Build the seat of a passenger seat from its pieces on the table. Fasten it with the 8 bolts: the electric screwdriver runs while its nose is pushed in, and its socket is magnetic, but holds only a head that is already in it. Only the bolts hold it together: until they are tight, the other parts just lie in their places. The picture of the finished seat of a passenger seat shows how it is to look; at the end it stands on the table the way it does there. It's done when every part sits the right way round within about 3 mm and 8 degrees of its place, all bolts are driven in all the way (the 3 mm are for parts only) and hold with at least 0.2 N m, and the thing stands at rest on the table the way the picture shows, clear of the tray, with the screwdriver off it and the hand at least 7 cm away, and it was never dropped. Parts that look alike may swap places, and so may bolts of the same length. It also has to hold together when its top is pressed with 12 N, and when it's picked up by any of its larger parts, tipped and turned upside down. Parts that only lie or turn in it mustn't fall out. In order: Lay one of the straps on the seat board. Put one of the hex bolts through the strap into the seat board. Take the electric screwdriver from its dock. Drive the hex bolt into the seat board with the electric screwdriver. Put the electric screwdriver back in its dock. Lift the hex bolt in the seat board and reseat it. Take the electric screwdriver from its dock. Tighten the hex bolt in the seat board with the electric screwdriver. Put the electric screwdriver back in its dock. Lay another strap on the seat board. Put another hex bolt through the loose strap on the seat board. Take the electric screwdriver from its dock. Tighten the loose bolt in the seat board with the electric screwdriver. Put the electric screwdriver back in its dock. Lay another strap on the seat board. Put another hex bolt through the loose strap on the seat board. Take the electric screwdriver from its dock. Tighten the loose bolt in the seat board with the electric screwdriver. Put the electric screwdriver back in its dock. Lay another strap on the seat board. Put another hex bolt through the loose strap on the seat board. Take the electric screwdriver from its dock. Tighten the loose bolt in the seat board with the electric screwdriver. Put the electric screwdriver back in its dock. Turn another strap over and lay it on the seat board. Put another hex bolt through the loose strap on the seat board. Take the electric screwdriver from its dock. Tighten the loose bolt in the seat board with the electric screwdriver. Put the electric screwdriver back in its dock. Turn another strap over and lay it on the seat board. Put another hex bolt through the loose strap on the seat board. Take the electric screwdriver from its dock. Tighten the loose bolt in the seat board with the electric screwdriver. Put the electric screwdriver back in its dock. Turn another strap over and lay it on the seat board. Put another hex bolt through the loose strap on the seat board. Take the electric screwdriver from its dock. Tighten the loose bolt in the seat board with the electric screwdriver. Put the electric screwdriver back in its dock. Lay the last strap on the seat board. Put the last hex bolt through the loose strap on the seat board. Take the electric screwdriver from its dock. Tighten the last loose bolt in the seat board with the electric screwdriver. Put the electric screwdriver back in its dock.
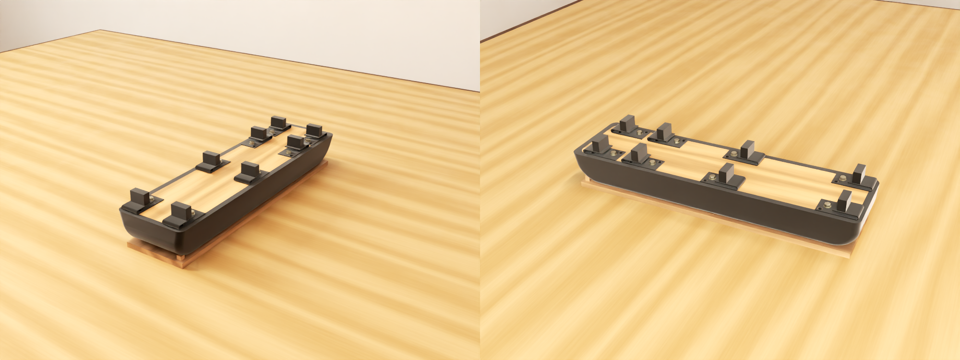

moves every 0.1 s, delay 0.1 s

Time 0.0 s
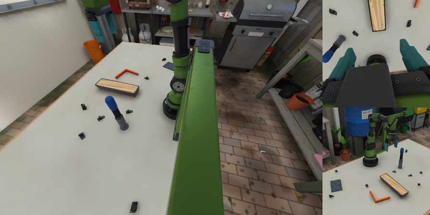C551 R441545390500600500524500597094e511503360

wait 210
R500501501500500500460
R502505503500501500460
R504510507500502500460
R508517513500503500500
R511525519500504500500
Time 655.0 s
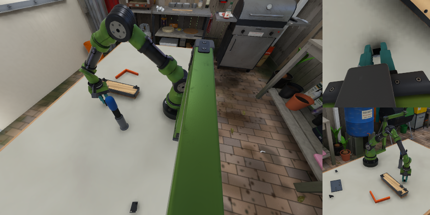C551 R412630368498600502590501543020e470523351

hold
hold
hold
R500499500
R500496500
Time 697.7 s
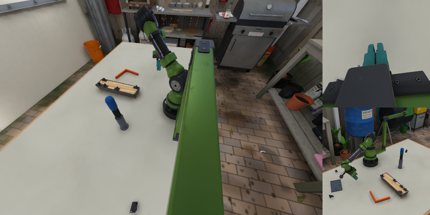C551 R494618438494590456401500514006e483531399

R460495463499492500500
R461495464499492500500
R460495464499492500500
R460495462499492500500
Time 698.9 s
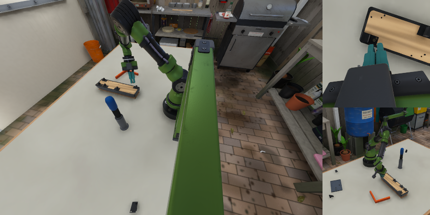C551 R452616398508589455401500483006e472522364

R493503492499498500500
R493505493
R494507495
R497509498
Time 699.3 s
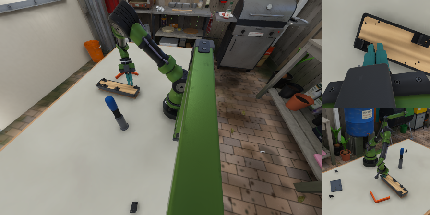C551 R449618394509588454402500481006e470523362

R499508500500500500505
hold
hold
hold
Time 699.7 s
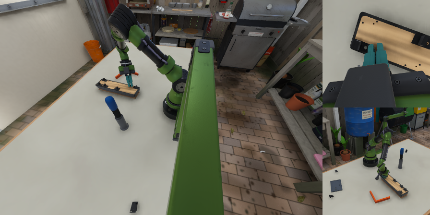C551 R449620394509588454402500481011e469525362

hold
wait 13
R501500500499500500500
R501499500497499500500
R500497501492499499500
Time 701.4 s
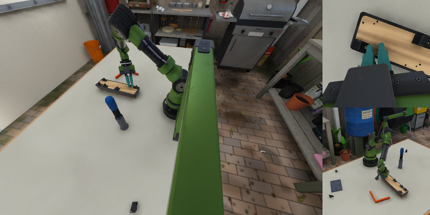C551 R449620394509588453402500481011e469525363

R500497502485500497500
R499497503480500496500
R499497503477500495500
R499498503475500494500
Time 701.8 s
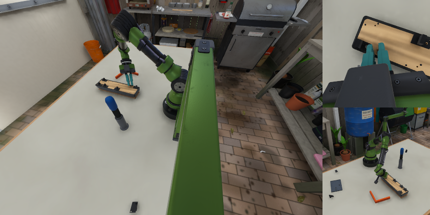C551 R449619395513574434402500480011e467530373

R500499503474500494500
R500499502476500495500
R499499501481500497500
R500500500486501498500
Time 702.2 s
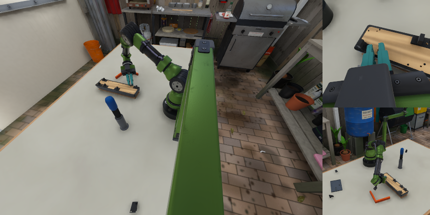C551 R449618396519541411402500480011e467545396

R501501499492501498500
R501501498497500499500
hold
hold
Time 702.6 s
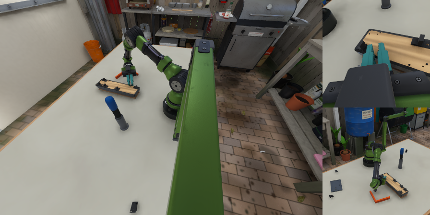C551 R449619396519534408402500480011e468548399

hold
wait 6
R499500500
R498499500
hold
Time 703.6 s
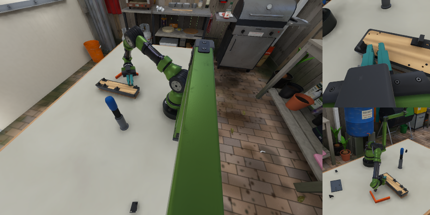C551 R449619396519535408402500480011e468547399

R499500500
hold
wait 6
R500500500500500500497
R500500500500500500505
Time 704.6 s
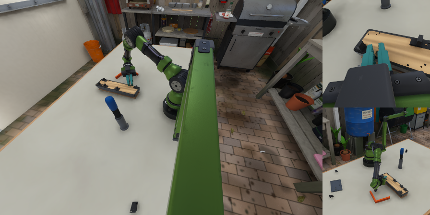C551 R448619396519535408402500480011e468548399

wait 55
R500500500500500500497
hold
hold
hold
hold
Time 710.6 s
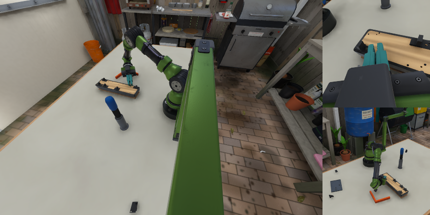C551 R448619396519534408402500480006e468548399

hold
hold
hold
R500500500500500500504
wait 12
R500500500500500500490
R500497500
R500494500500499501500
R498494500500498506500
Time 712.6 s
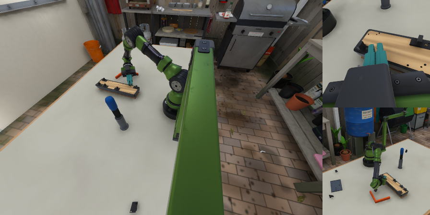C551 R448618396519534408402500480005e468547399

R497495499501496512500
R496495499502493518500
R494496500502490523500
R494497500502487527500
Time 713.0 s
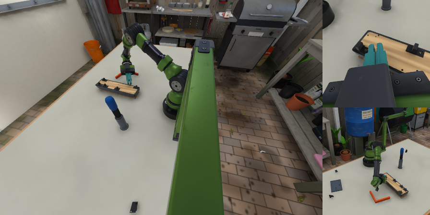C551 R447616396518539410405484474005e470544398

R493498499503486529500
R493499499503484529500
R492499500503483529500
R492498500503483528500
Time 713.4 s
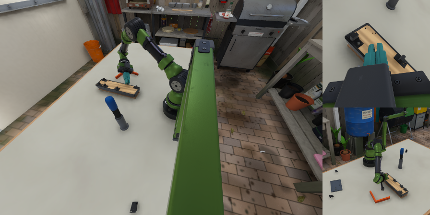C551 R444615395518551416427449454005e472538396

R493499500504482528500
R493499500504480527500
R493499501503479526500
R493499501503479525500e509491500
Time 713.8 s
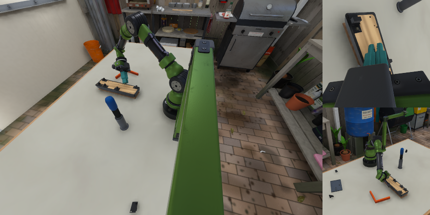C551 R441614395517563424469430435005e475533394

R493499500503478525500
R493500499504477524500
R493500499504476523500
R493499500504476522500
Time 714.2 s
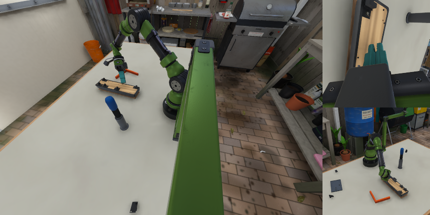C551 R438614395516573433520431430005e478529393

R494499501504475521500
R494499501504474520500
R493500500504473519500
R492500499504472519500
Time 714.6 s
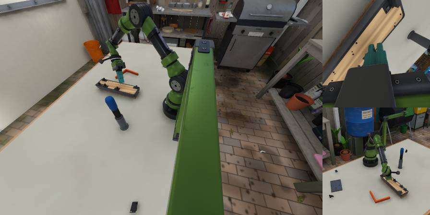C551 R435614396515581444564449443005e481525391

R492500499504472518500
R493500499505472516500
R493499500505471516500
R492499499504470515500
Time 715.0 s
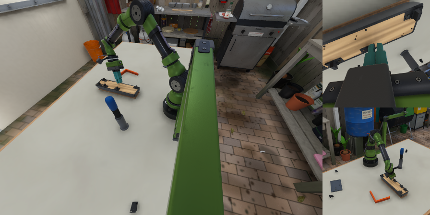C551 R431614395513589456593474475005e483523389

R493499499505470513500e505496499
R493500499505470512500
R493500501505469511500
R493501501505469510500
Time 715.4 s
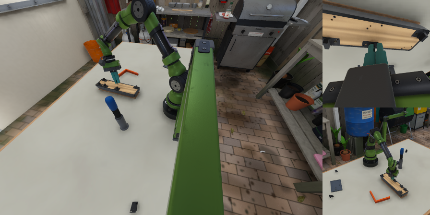C551 R428613395512594469598494519005e484521388

R493501500506469510500
R493501501506468509500
R493500501506468507500
R493501500506469505500
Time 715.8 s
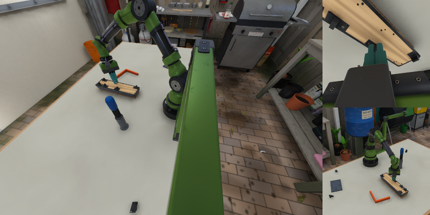C551 R425614395510598482578504562005e485520386

R493501499506471504500
R495502499505475503500
R497502500503480502500
R498503500502488502500
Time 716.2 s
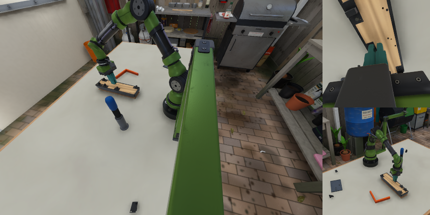C551 R422614395508600495544501590005e484519384

R499504500501494501500
R499503501
hold
hold
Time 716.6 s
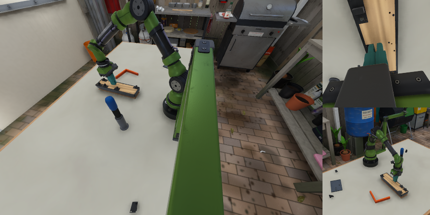C551 R422615395507600498532500595005e484520384

hold
hold
hold
hold
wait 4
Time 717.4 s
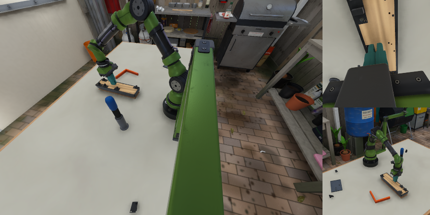C551 R422616395507600498533500594005e484520385

hold
hold
hold
hold
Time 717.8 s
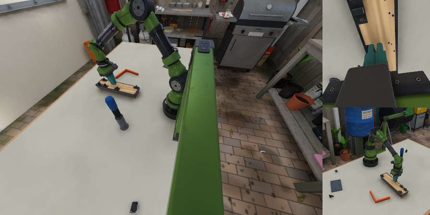C551 R422616396507600498533500594005e484520385

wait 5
R500501499
R499502497
R499504495
R498506493
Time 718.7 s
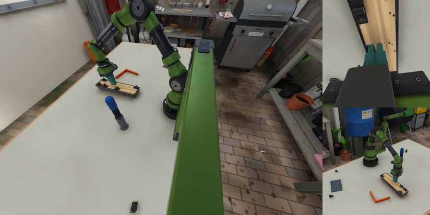C551 R421616395507600498533500594005e483520384

R498507492
R499506494
R500505498
R501504500
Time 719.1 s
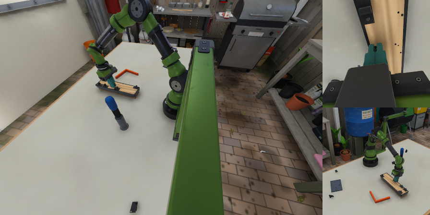C551 R421619392507600498533500594005e482520384

hold
R500501500
hold
hold
hold
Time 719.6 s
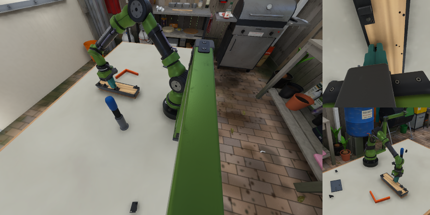C551 R421620392507600498533500594005e482521384

hold
hold
hold
hold
R500501500
R500502500
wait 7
R499500500
R499499500
R499498500
R500498499
R499499498
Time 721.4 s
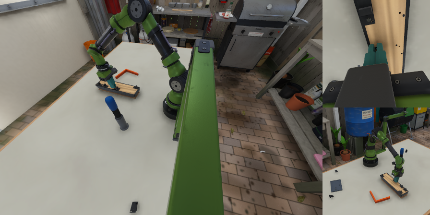C551 R421619392507600498533500594005e482521384

R499501498
R499501499
hold
R500502500
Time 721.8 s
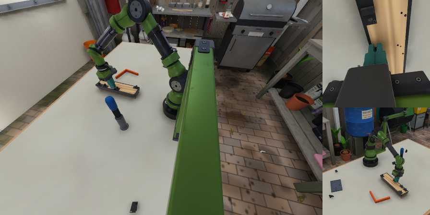C551 R420619391507600498533500594005e481521384

hold
hold
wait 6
R500501500
hold
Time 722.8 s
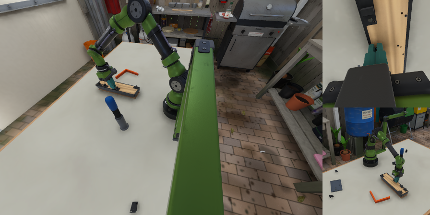C551 R420620391507600498533500594005e481521384

R500502500
R500503500
hold
hold
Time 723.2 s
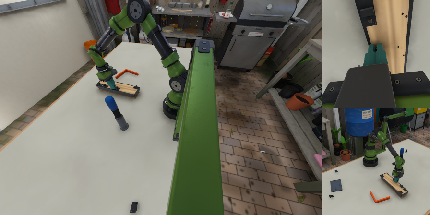C551 R420621391507600498533500594005e481521384

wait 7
R500500500500500500514
R500500500500500500508
hold
hold
hold
hold
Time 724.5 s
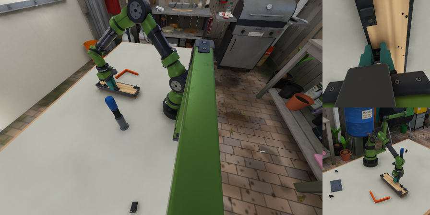C551 R420621391507600498533500594019e481521384

hold
hold
R500498500
R500495500
R498491501
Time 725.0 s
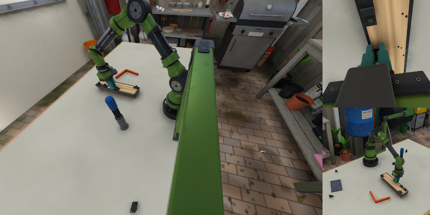C551 R420621391507600498533500594013e481521384

R495486502501500501500
R494485502501500502500
R495487502e504497501
R496491501500500501500
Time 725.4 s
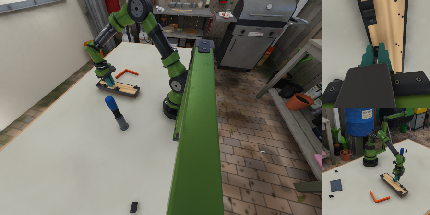C551 R419615392506600499533499594013e482520383

hold
hold
hold
hold
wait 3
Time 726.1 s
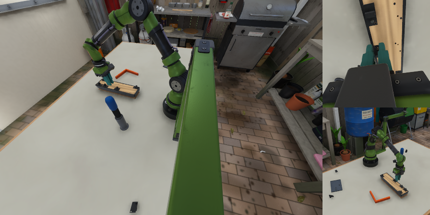C551 R418613392505600499533500594013e483519383

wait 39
R501499500500501500500
R502498499500503500500
R504496498501506501500
R507492497501511501500
R511487497501516501500
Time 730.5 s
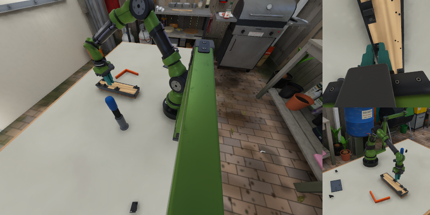C551 R419612392504600499539499592013e484518382

R513483496501521501500
R514481495501525501500
R513480495501526501500
R512482496501524501500
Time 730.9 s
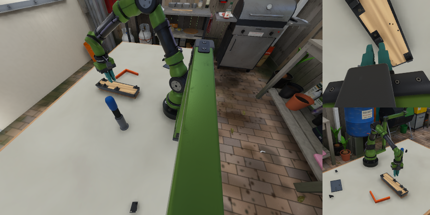C551 R425604390502600500567499574013e491512377

R511486496501519501500
R509490497500514501500
R506494498500509500500
R503497499500506500500
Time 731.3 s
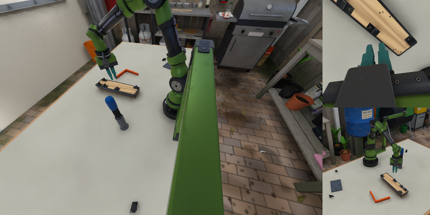C551 R429598388500600500584500554013e497508372

R501499499
hold
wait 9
R501499500500500500540
R502496498500499500540
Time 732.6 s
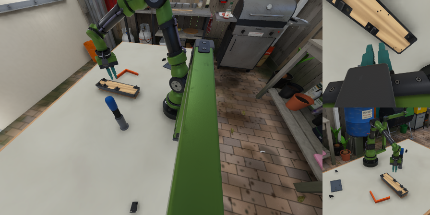C551 R429598388500600500586500551013e498508371

R503492495500498500540
R506484490500497500540
R509476485500496500540
R513466481500495500500
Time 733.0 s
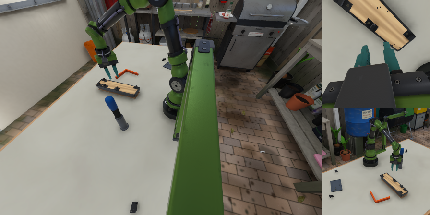C551 R432593385500600500584500554046e503505367

R516460477500493500500
R518458475500492500500
R519458474500491500500
R521460473499488500500
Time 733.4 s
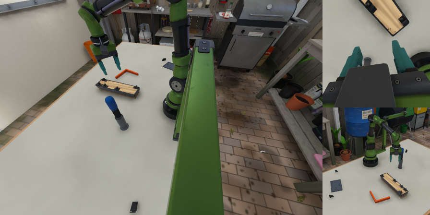C551 R438578376499600501579500561064e512502360

R524464471499485500500
R527473467500480500500
R529483464500475500500
R529496463500471501500
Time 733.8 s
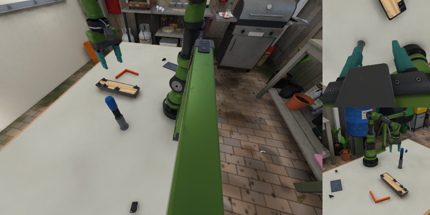C551 R448562363498600500563501577064e525501350

R528508464500468501500e532506482
R525521466500466501500
R521530468500466501500
R518533469500468501500
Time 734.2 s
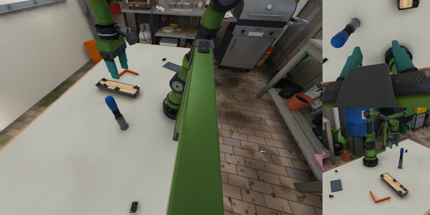C551 R460565347497600499521501598064e539504343

R515534471501470501500
R508532475501473501500
R501529479500478501500
R493524482500486501500
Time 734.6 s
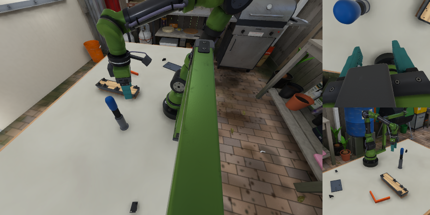C551 R465581334495600499471500596064e542504345

R486519485500493500500
R479515488
R475513490
R475509490499500501500
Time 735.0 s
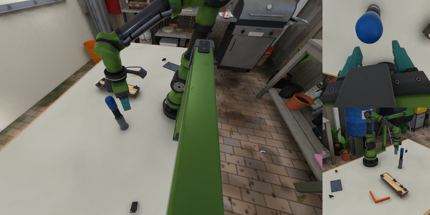C551 R458590327496600499462500592064e527502349

R477507490
R483505492
R489503494500500500460
R494501497500500500460
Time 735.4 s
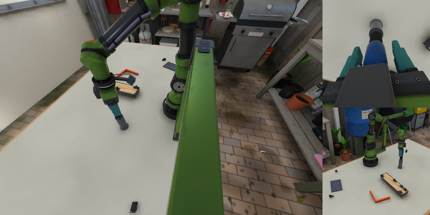C551 R450592324495600498462500592064e518502352

R498500499500500500460
hold
R500499500500500501460
R500500500500500500462
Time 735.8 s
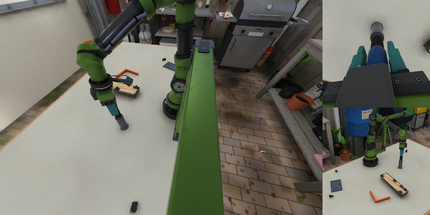C551 R449593323495600498462500592038e516502353

hold
hold
hold
hold
hold
